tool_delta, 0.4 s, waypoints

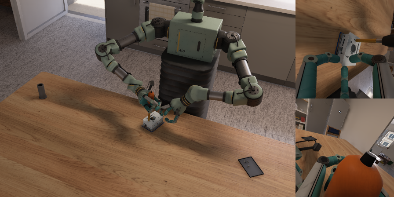R 87 966 1154, 50 0 -87, -86 10 -50, 0, tips 0 0 136, -14 -15 81, 1 -1 86. L 134 1092 1245, -67 75 3, -73 -65 -22, 26, tips 0 21 132, 18 -11 132, -18 -11 132. Base. Camera 1158, 3 61 79, 100 -4 0

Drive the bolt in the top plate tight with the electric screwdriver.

R502499500500500500501t500500500i535518441m486515434 L500500500500500500499i500500500m500500500 B500500500
